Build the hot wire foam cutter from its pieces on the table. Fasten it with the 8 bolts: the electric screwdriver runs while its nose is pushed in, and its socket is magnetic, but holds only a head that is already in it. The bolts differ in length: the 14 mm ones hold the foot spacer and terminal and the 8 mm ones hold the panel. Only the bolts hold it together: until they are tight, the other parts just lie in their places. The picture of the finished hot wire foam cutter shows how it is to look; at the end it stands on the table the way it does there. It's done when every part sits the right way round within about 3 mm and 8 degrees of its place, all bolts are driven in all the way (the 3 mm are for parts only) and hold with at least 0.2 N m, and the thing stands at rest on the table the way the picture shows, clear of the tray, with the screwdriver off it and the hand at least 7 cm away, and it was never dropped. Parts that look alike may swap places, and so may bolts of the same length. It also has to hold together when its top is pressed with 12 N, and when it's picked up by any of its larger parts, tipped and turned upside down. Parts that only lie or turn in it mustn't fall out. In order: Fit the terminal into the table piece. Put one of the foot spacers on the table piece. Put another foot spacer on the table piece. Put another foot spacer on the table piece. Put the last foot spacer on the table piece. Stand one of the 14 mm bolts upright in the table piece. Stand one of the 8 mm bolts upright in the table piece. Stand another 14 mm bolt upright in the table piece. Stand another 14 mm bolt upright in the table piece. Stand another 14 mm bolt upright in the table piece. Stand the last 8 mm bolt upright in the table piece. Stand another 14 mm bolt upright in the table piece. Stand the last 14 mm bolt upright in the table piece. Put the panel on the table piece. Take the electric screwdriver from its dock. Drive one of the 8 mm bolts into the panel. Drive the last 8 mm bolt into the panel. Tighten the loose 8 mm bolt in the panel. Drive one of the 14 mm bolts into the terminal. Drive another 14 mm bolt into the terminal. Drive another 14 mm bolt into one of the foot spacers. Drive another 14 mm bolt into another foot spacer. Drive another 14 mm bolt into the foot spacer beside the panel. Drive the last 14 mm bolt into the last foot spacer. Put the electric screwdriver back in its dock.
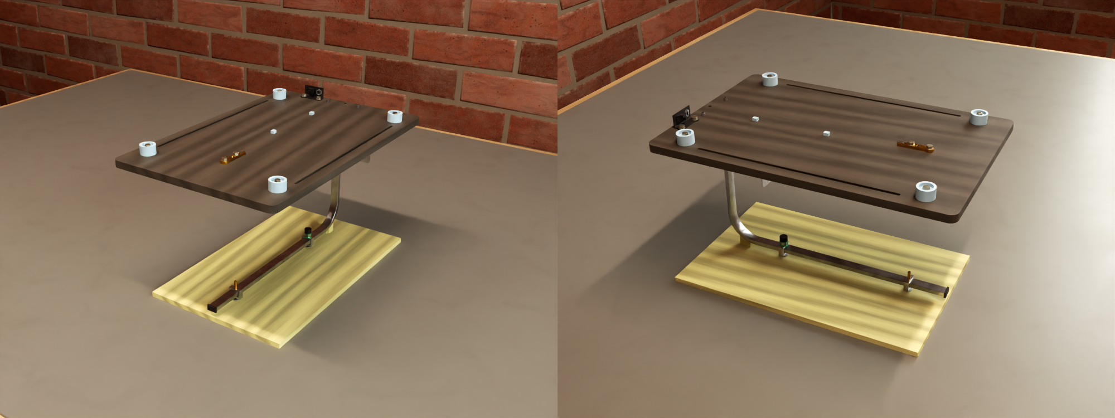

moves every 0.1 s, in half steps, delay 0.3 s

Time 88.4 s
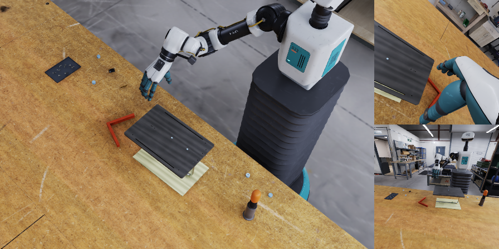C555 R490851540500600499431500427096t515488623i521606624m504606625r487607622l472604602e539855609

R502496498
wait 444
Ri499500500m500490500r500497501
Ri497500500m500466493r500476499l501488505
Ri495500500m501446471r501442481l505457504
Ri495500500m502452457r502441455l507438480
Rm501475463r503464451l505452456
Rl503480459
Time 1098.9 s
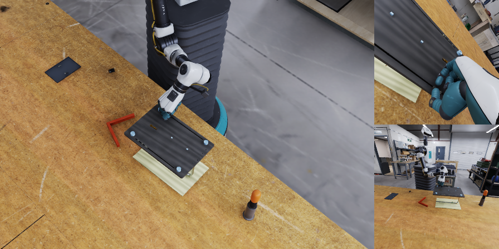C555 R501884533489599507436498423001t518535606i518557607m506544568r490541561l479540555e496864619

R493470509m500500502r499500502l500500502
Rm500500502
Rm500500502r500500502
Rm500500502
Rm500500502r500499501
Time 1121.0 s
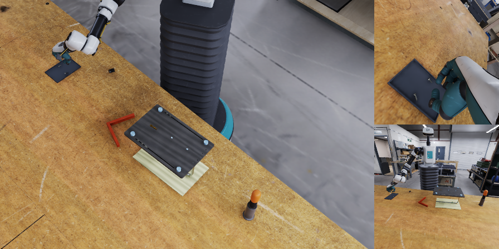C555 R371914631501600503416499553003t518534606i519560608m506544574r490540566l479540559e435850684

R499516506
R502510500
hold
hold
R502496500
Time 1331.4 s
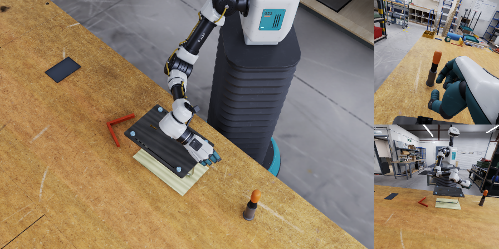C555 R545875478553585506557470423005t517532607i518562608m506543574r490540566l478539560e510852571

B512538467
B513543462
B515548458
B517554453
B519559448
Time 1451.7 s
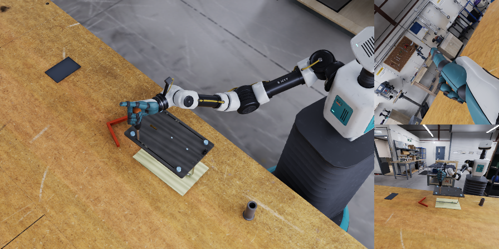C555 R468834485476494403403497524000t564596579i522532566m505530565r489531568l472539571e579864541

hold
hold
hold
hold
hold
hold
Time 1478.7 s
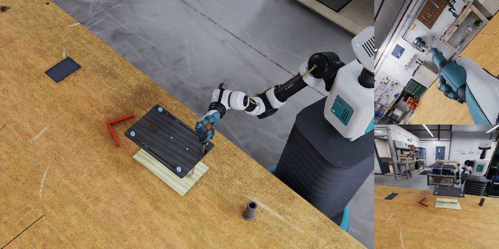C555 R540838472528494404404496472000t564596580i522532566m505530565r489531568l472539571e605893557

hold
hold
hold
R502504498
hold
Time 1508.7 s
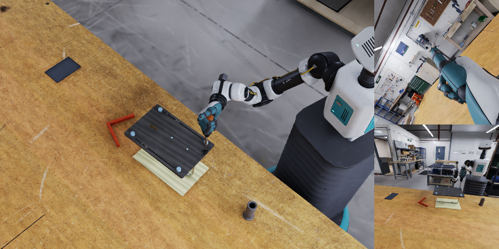C555 R542832479533493406406497467000t564596580i522531565m505529564r489530567l472538571e600888570

R431488572502514500500
R431490572502516500500
R433496569500516500500
R433498569500518500500
R433506569500520502500
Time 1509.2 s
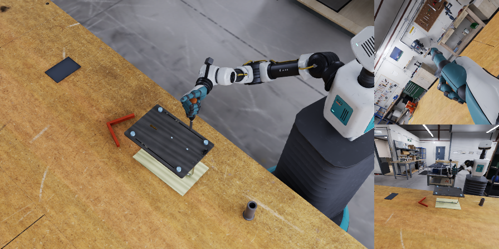C555 R525828495525494403403498475000t564596580i522531565m505529564r489530567l472538571e593874588

R436512565500520502500
R449516554500516502500
R464516540500514502500
R478516524500510502500
R488514515500506502500
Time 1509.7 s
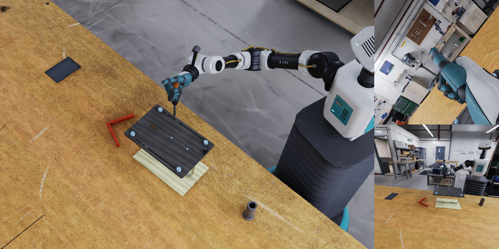C555 R506829513510494401401498490000t564596580i522531565m505529564r489530567l472538571e593864599

R495510509500504500500
R498506504
R502502500
hold
hold
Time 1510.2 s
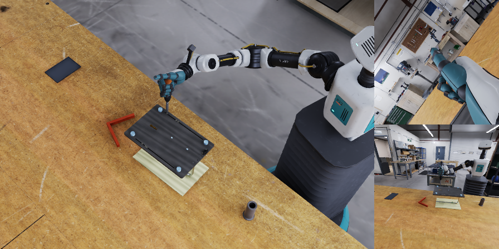C555 R499834520502493400400497498000t564596580i522531565m505529564r489530567l472538571e594863601

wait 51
R504498496
R504502496
R504504496
R504506498
R504506498
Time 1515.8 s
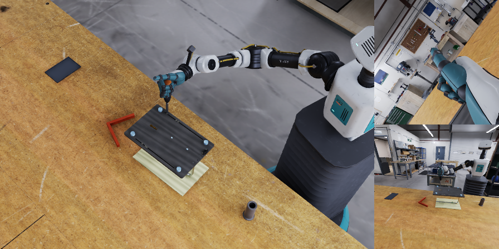C555 R499836520502493400400497498000t564596580i522531565m505529564r489530567l472538571e594864600

R504508498
R504510496
R502506496
hold
R502504496
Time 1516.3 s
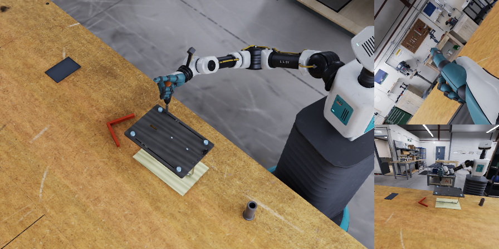C555 R499837520502493400400497498000t564596580i522531565m505529564r489530567l472538571e594865600

hold
hold
R504504498
hold
hold
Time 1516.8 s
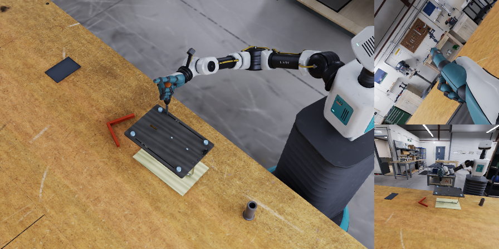C555 R499838519502494400400497498000t564596580i522531565m505529564r489530567l472538571e594865599

hold
hold
hold
hold
hold
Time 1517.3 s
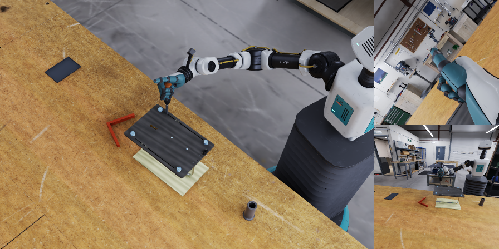C555 R499838519502494400400496498000t564596580i522531565m505529564r489530567l472538571e594865599

hold
hold
R502502498
R502498500
R502492502
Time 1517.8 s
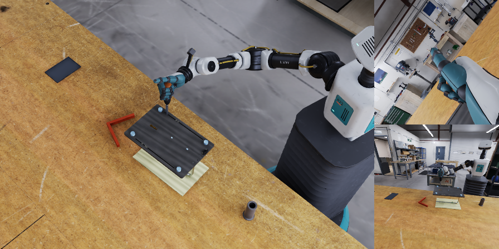C555 R499838519502494400400496498000t564596580i522531565m505529564r489530567l472538571e594865599

R502484502
R504478500
R506466497
R508464497
R506474499
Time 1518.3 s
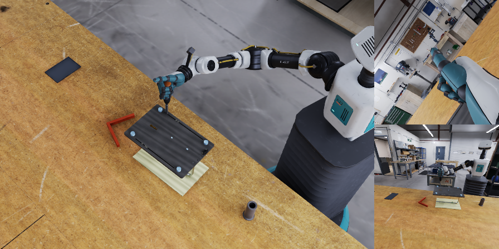C555 R499837520502493400400497498000t564596580i522531565m505529564r489530567l472538571e594865600

hold
hold
hold
R504494498
hold
hold
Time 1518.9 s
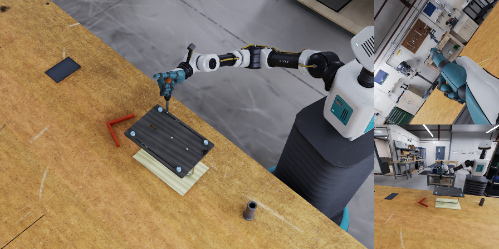C555 R499832520502493400400497498000t564596580i522531565m505529564r489530567l472538571e593863600

hold
hold
hold
hold
hold
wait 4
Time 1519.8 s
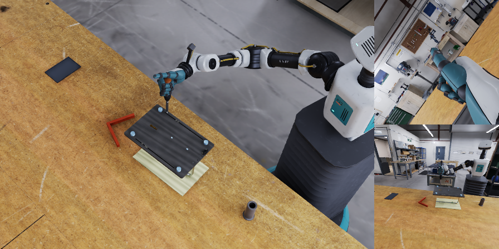C555 R499832520502493400400497498000t564596580i522531565m505529564r489530567l472538571e593863600

hold
hold
hold
hold
hold
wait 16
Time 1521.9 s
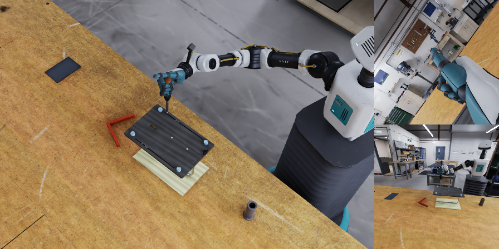C555 R499832520502493400400497498000t564596580i522531565m505529564r489530567l472538571e593863600

hold
hold
hold
hold
hold
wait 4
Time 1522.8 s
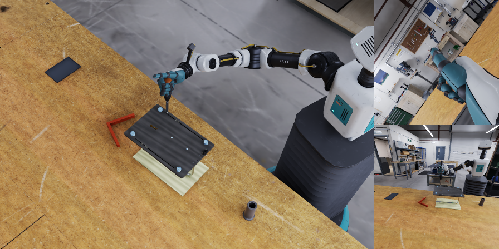C555 R499832520502493400400497498000t564596580i522531565m505529564r489530567l472538571e593863600

hold
hold
hold
hold
hold
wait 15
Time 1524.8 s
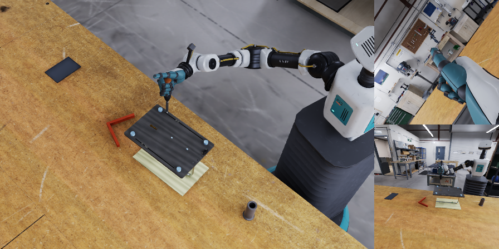C555 R499832520502493400400497498000t564596580i522531565m505529564r489530567l472538571e593863600

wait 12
R502492496
R492474481500502502500
R478458464
R464460441500502502500t497501500
R456476428t495502499
R463496432t495502499
R472510449502500500500t495502499
